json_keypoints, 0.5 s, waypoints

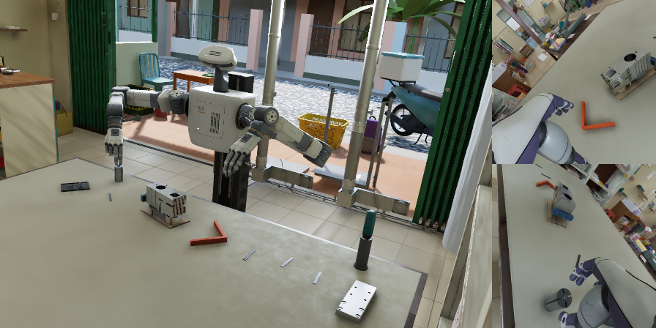R 438 -268 104, 0 1 -100, 72 69 0, 55, tips 15 12 124, 24 82 125, 6 82 125, -10 40 66, -21 39 60. L 478 370 233, 0 0 -100, -95 30 0, 96, tips 15 12 123, 21 -106 124, 4 -106 125, -13 -107 122, -28 -104 102. Base. Camera 1747 1083 778, -83 -45 -34, -50 86 9
{"right": {"points": [438.5, -268.3, 224.3, 411.1, -293.6, 104.3, 465.0, -241.7, 104.4], "thumb": [15.3, 11.9, 124.2], "index": [23.6, 81.6, 125.2], "middle": [6.0, 81.7, 125.0], "ring": [-9.7, 39.9, 66.2], "little": [-21.5, 38.9, 59.6]}, "left": {"points": [478.6, 369.9, 353.5, 423.1, 387.5, 233.6, 533.7, 352.4, 233.4], "thumb": [15.0, 12.0, 123.1], "index": [21.1, -105.7, 124.2], "middle": [4.0, -106.2, 125.3], "ring": [-12.5, -106.9, 121.5], "little": [-28.1, -104.4, 102.2]}, "base": [0.0, 0.0, 0.000]}

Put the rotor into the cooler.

{"right": {"points": [439.4, -267.8, 224.6, 430.3, -303.8, 104.5, 447.6, -231.1, 104.7], "thumb": [15.4, 11.7, 124.2], "index": [23.5, 81.8, 125.2], "middle": [6.8, 82.2, 124.9], "little": [-21.3, 39.0, 59.4]}}
